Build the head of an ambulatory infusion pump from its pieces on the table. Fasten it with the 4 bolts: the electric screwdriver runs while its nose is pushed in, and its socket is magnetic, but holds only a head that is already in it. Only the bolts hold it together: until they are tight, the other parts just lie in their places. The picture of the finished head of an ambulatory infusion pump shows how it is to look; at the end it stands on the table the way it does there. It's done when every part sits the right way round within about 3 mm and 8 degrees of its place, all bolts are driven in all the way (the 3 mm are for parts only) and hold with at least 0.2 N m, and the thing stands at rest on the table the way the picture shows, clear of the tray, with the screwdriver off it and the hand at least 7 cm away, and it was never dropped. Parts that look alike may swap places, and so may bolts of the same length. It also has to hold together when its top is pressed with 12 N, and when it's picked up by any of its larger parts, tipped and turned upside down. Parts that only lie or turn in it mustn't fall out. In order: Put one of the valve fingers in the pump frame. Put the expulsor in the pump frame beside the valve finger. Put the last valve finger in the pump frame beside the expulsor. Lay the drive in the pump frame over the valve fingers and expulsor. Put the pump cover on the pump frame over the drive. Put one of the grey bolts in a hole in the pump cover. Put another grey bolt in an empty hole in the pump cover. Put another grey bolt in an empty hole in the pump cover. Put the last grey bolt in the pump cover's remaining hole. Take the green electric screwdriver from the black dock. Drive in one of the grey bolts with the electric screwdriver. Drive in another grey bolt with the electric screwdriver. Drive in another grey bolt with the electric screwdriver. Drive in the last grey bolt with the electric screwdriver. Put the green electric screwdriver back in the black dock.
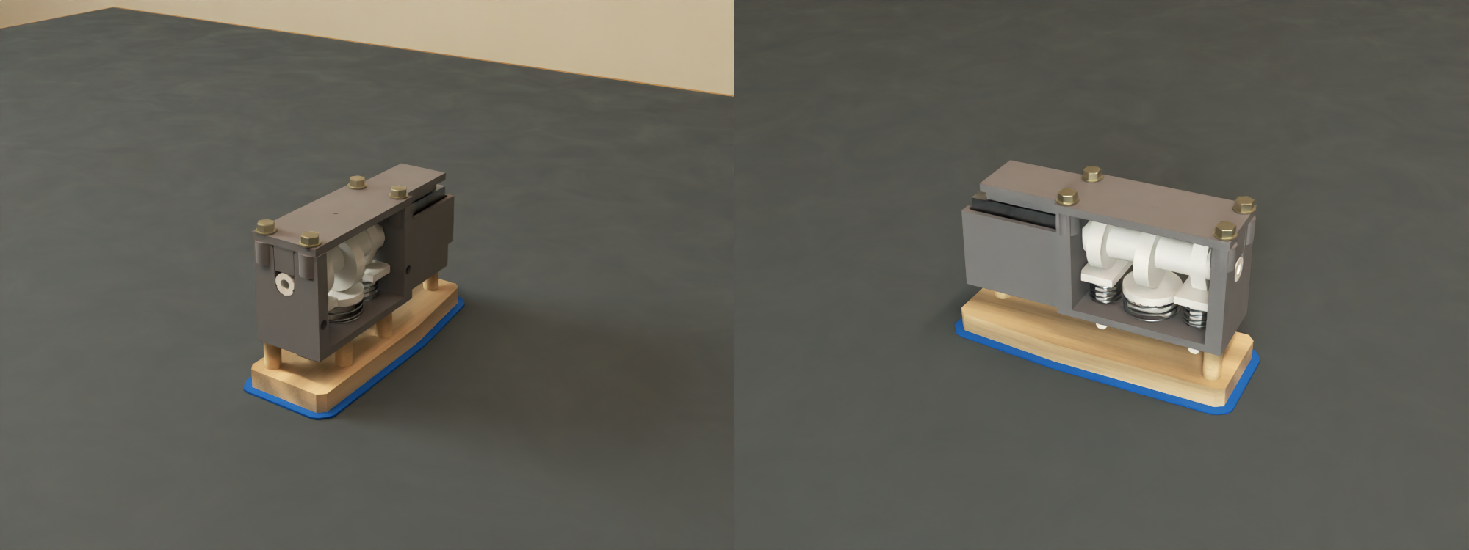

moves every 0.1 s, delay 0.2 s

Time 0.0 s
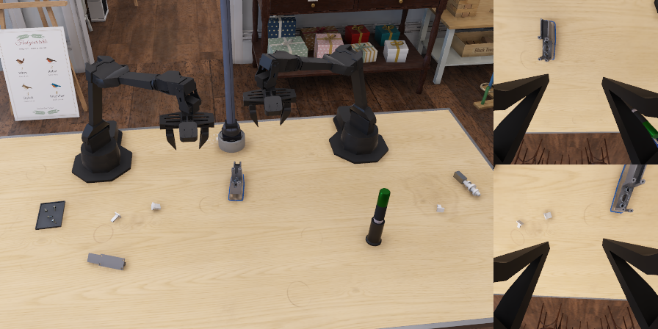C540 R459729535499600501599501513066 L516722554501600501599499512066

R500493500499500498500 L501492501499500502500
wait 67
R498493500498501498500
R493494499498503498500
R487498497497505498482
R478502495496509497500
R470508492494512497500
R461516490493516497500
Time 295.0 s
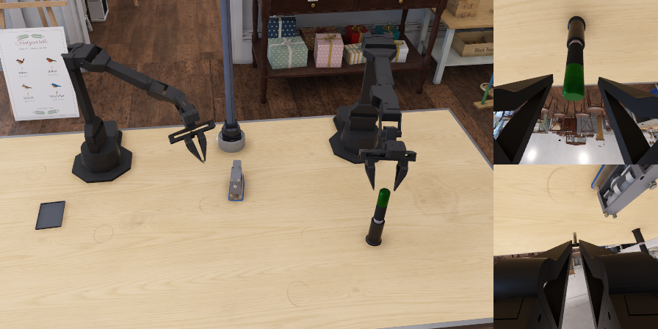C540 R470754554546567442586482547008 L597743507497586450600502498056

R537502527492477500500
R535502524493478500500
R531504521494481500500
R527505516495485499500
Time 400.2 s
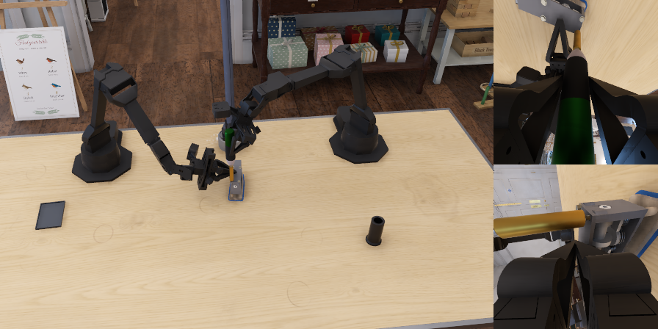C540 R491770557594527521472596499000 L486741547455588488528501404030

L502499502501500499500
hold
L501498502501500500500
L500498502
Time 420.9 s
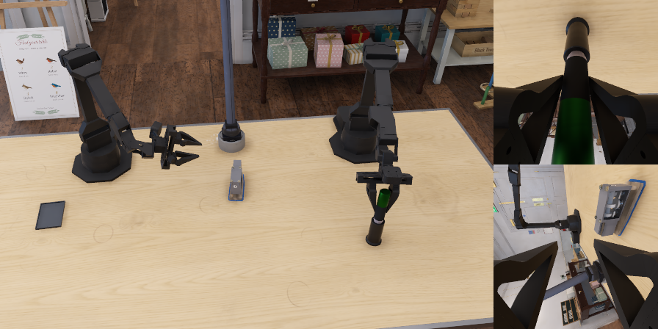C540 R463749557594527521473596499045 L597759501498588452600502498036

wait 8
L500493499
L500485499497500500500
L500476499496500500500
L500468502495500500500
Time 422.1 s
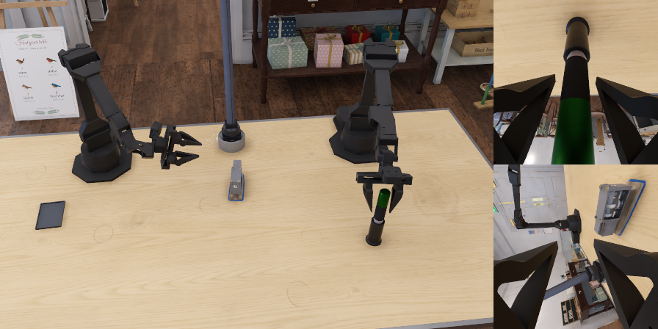C540 R463749557594527521473596499045 L597759501498588452600502498050

L500459504
L500454508
L500452510
L499455510
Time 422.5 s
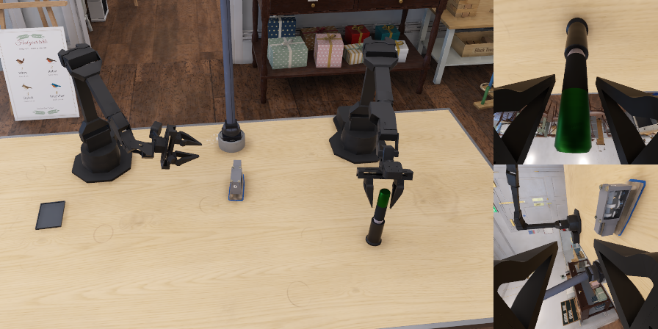C540 R463749557594527521473596499045 L597754503498587452600502498050

L498460508496501501500
L498469505
hold
hold
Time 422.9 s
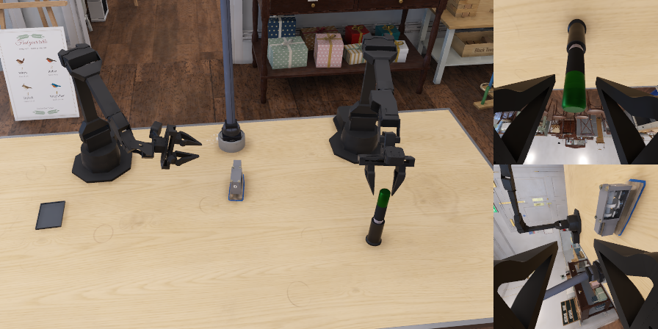C540 R463749558594527521473596499045 L597746507497587452600502498050

hold
hold
hold
hold
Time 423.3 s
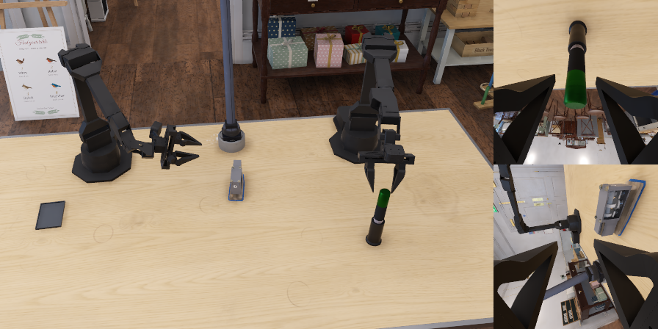C540 R463749558594527521473596499045 L597746507497588452600502498050

hold
hold
hold
hold
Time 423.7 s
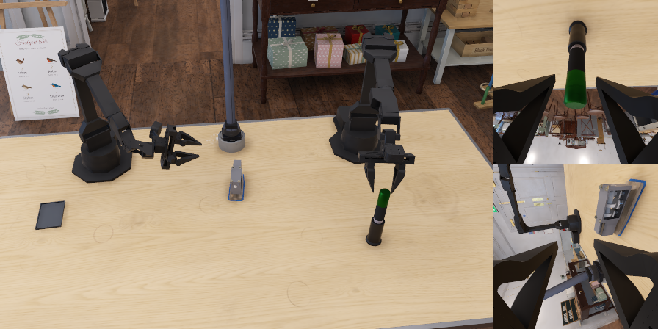C540 R463749558594527521473596499045 L597745507497588452600502498050

hold
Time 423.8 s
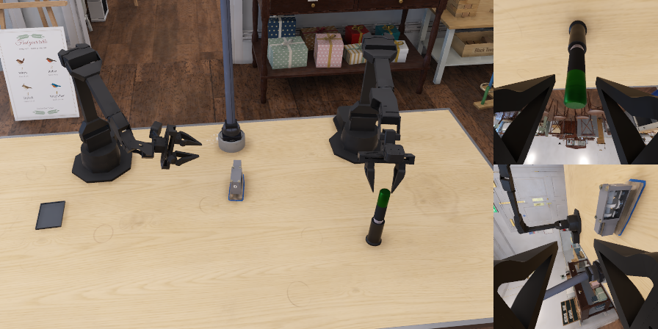C540 R463749558594527521473596499045 L597745507497588452600502498050

hold
hold
hold
hold
hold
hold
hold
hold
hold
hold
hold
hold
hold
hold
hold
hold
hold
hold
hold
hold
hold
hold
hold
hold
hold
hold
hold
hold
L499484499496500500500
done
